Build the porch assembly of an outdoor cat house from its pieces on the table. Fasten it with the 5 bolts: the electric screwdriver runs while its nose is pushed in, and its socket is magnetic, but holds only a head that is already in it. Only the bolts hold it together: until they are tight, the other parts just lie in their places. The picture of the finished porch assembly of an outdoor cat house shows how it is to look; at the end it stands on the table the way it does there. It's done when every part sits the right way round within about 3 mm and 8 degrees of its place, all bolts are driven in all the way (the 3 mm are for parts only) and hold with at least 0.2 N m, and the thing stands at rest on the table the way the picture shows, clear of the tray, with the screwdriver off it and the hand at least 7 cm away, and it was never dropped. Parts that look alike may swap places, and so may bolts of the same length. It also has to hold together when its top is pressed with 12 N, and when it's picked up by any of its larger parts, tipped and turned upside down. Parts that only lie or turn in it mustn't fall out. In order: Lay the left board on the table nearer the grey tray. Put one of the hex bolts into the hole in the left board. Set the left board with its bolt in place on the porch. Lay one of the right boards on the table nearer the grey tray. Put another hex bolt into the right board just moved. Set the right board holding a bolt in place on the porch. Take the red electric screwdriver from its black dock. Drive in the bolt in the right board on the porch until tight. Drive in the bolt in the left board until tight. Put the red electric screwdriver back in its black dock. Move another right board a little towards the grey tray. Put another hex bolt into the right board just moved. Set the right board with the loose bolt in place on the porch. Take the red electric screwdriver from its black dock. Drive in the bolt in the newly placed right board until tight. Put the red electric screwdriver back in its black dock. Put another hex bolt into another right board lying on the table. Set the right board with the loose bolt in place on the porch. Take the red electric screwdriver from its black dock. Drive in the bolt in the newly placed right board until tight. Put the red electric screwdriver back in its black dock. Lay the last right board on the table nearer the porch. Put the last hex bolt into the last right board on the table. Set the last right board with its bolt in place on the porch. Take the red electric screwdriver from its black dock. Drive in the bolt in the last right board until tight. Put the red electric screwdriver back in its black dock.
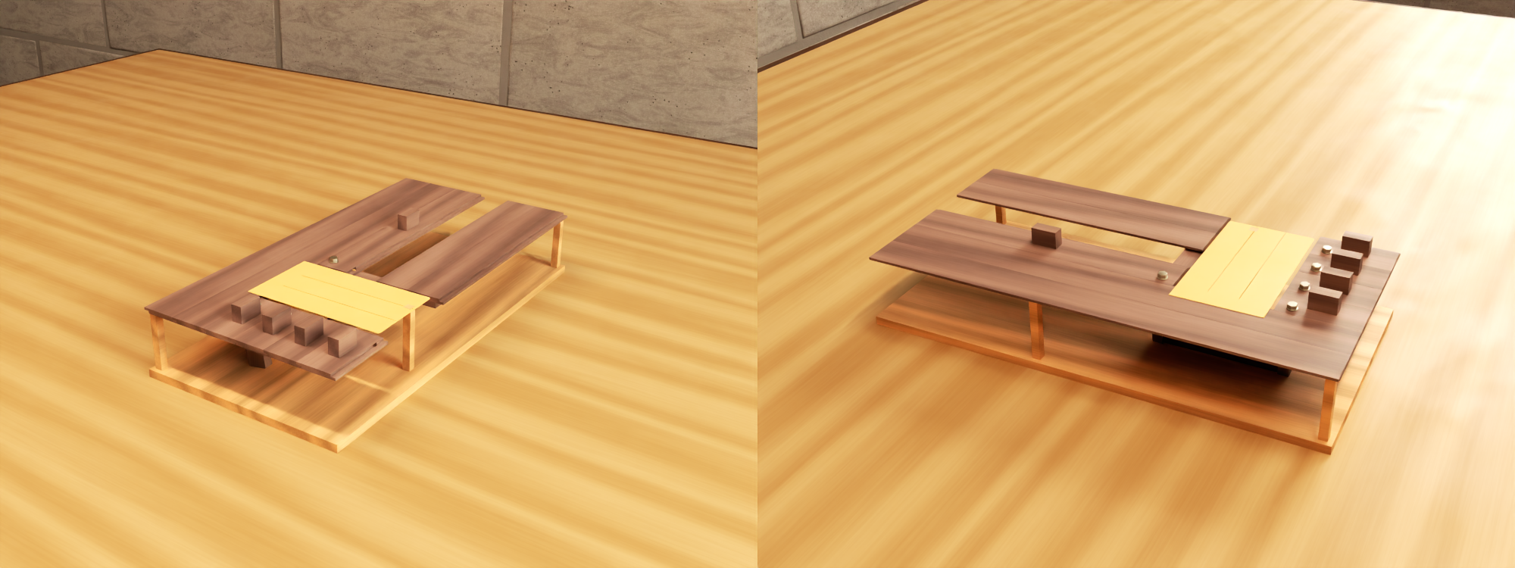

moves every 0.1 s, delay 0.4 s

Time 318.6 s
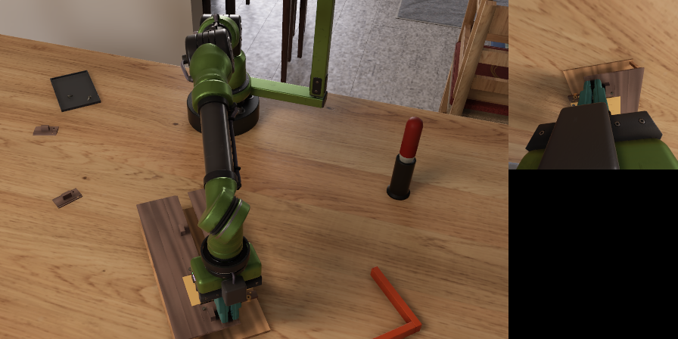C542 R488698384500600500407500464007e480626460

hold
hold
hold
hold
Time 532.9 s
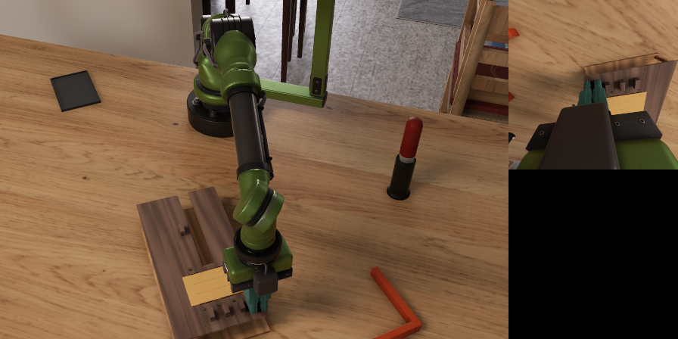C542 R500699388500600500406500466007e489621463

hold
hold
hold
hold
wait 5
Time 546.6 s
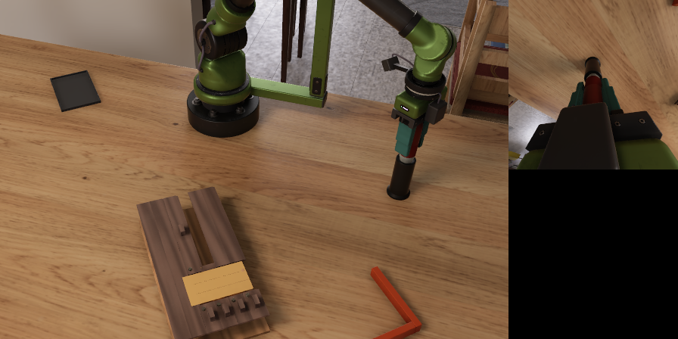C542 R573680468499600500427500432031e508593498

R499457498
R496460496
R490470490
R483480482
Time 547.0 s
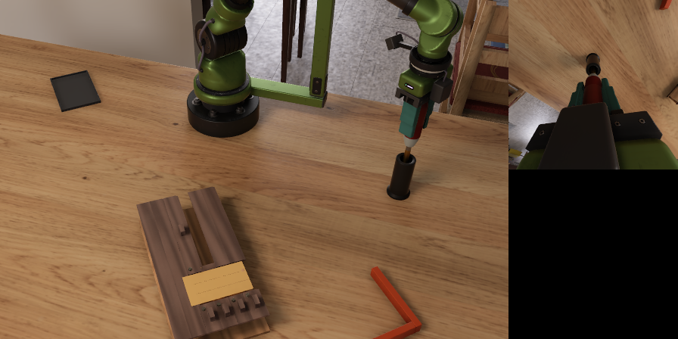C542 R573668468499600500427500432031e506590501

R474491474
R468499468
R464504465
R463504464
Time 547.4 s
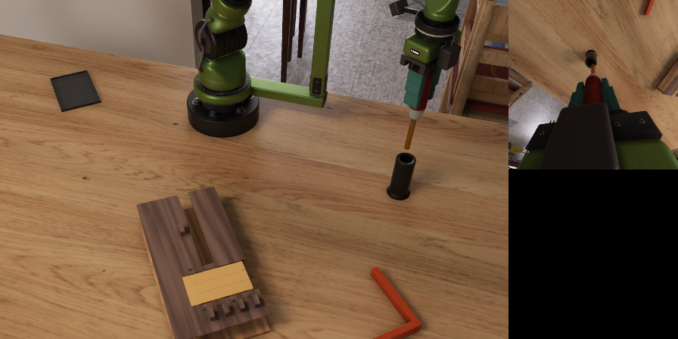C542 R571652465499600500427500432031e503589504

R464505464
R464505464
R463505463
R463505463
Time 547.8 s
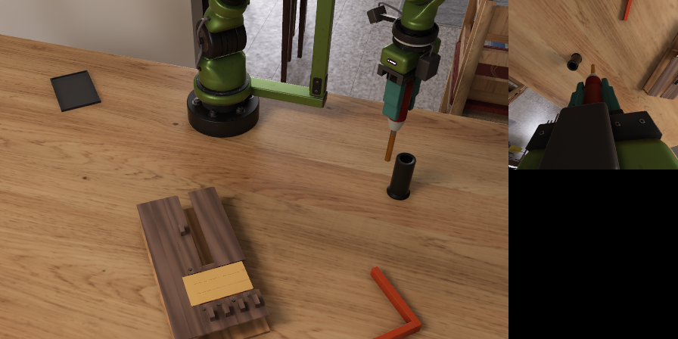C542 R558650452500600500427500432031e498588502

R463505463
R464504464
R463504464
R464505464
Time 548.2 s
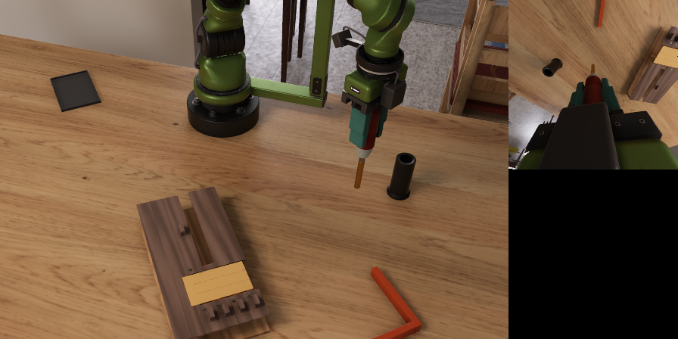C542 R542653437500600500427500432031e494589497

R463505463
R463504463
R463504463
R463505464
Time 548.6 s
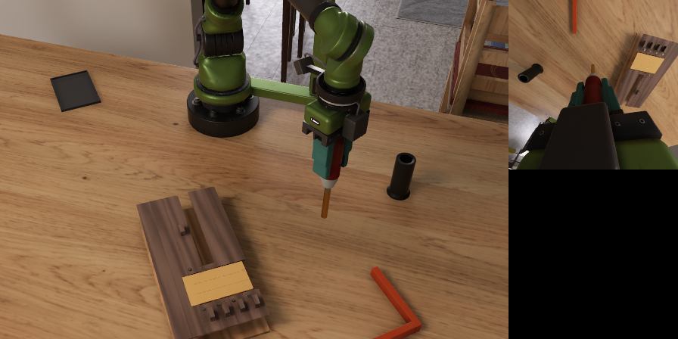C542 R526655421500600500427500432031e490593489

R467507468
R471508473
R481510480
R488511487
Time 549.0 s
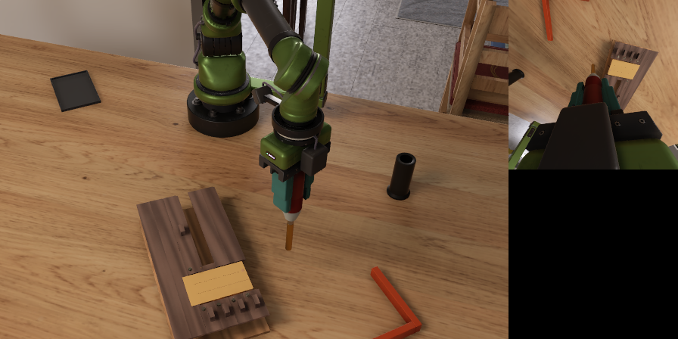C542 R510657405499600500427500432031e487600479

R495510494
R499507498
hold
hold
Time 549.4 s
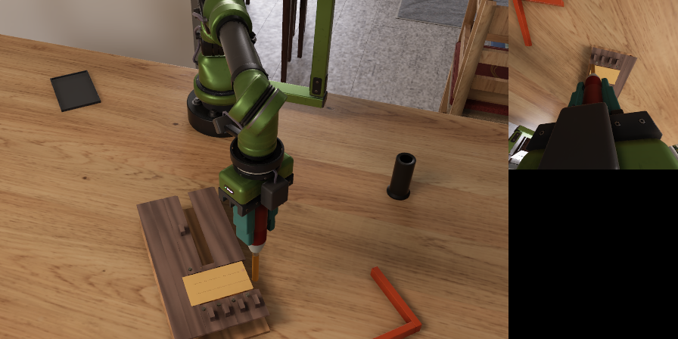C542 R498661393500600500427500432031e485611469

hold
hold
hold
hold
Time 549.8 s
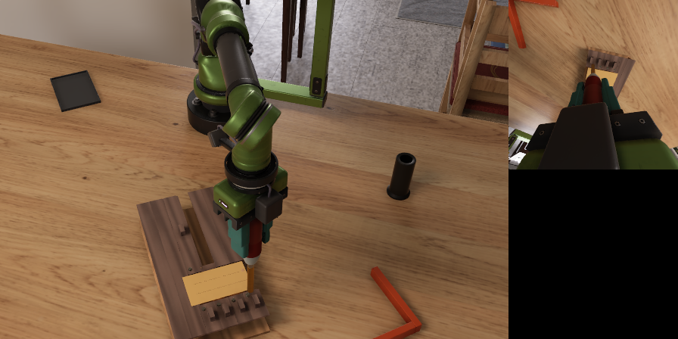C542 R497664391499600500427500432031e484612468

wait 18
R499501501
R498504502
R497505503
R497506502
R498506501
R499506501
R500504501
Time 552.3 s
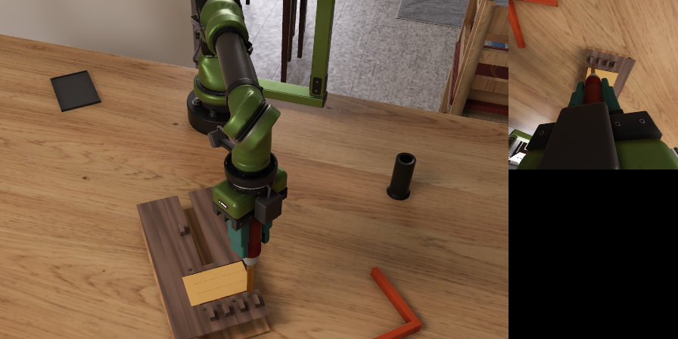C542 R497665392499600500427500432031e484612468

R500503500
R500503500
R500503500
R500502500
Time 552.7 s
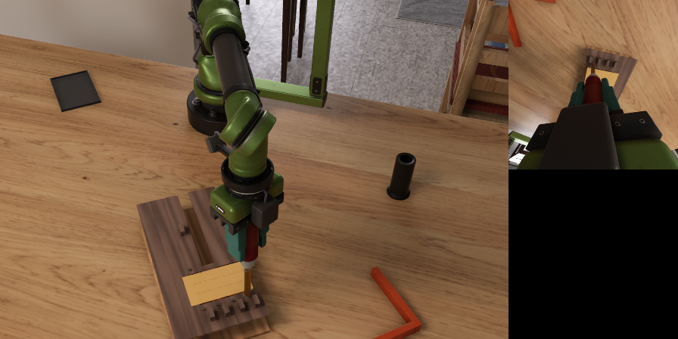C542 R496668392499600500427500432031e483611469

R500502501
R500503501
R500503501
R500504500
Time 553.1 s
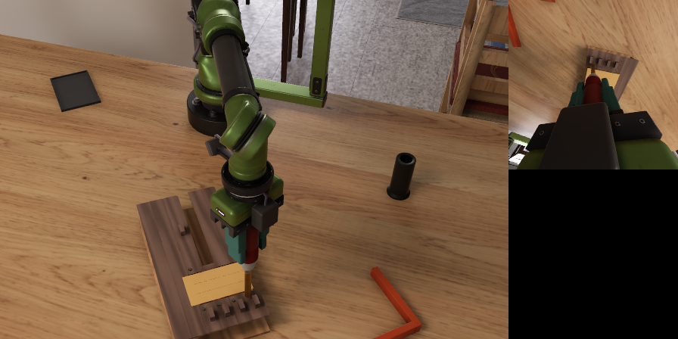C542 R496669393500600500427500432031e482611469

R499505500
R499506500
R499506500
hold
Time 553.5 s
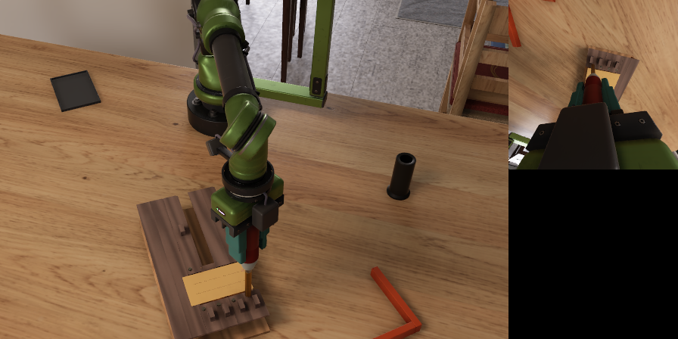C542 R496669393500600500427500432031e482610469

hold
R499506500
hold
hold
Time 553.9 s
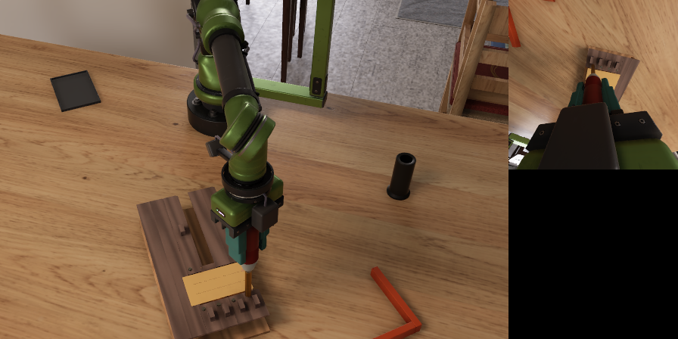C542 R496670393500600500427500432031e482610469

hold
hold
hold
hold
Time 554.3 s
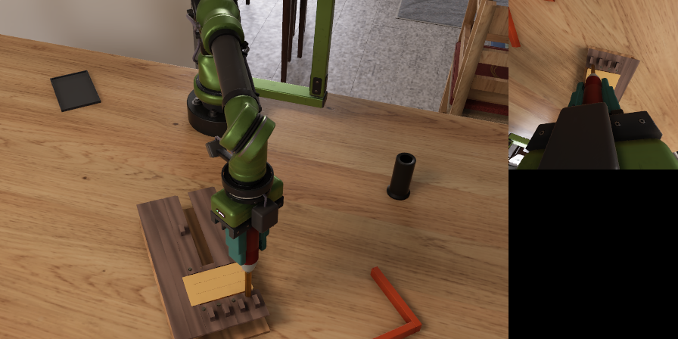C542 R496670393500600500427500432031e482610469

hold
hold
hold
hold
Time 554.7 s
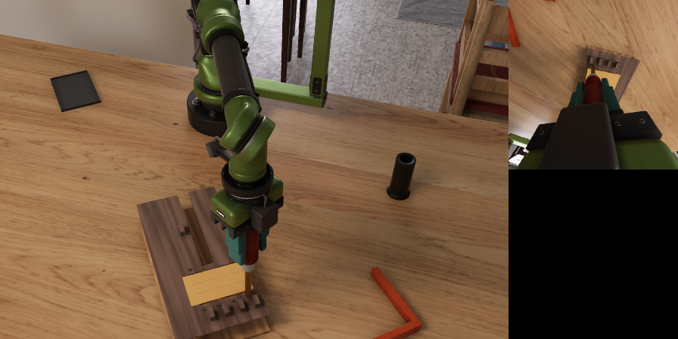C542 R496670393500600500427500432031e482610469

R499505500
hold
R500505500
hold
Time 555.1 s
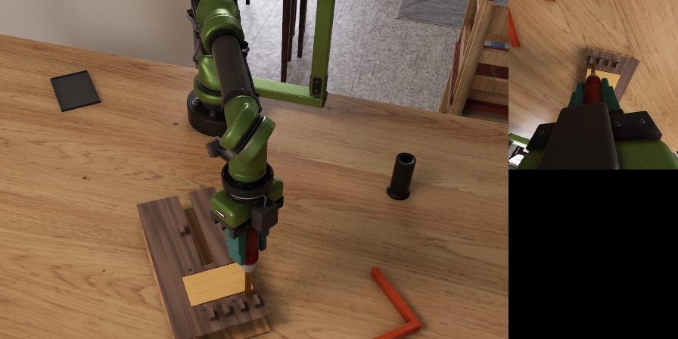C542 R496670393500600500427500432031e482610469

hold
R499505500
hold
hold
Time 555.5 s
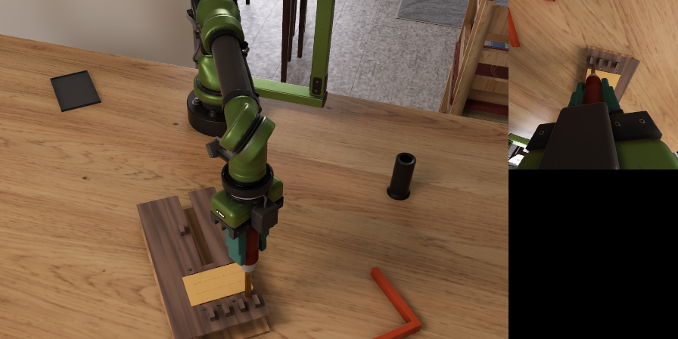C542 R496671393500600500427500432031e482610469

R500505500
hold
hold
R499505500
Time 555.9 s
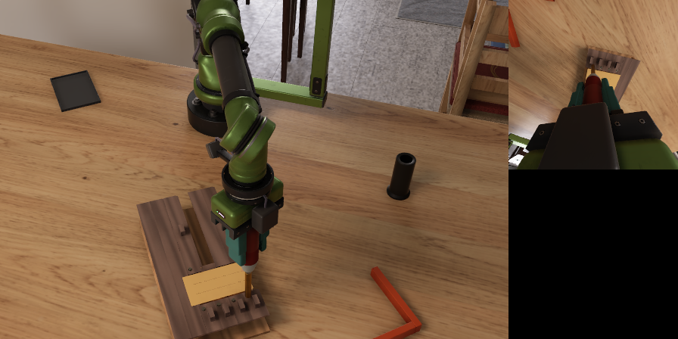C542 R496671393500600500427500432031e482610469

hold
hold
hold
R500505500
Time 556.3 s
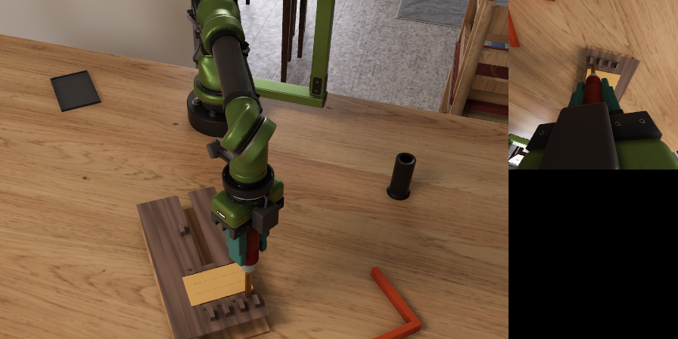C542 R496671393500600500427500432031e482610469

hold
hold
R499505500
hold
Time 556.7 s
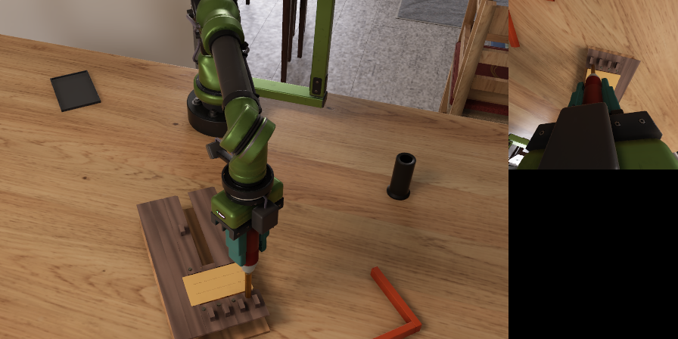C542 R496671393500600500427500432031e482610469

R499505500500500500500
hold
hold
hold
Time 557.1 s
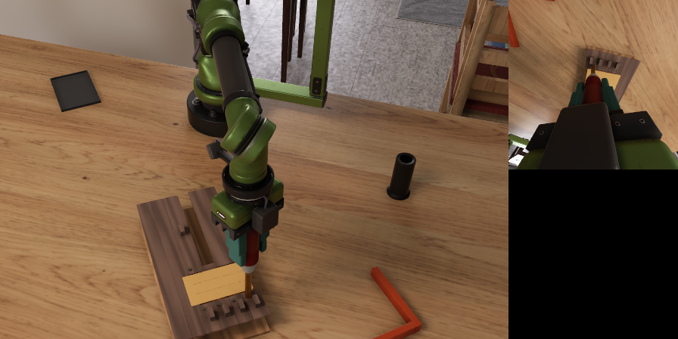C542 R496671393500600500427500432031e482610469

hold
hold
R500504500
R500501500
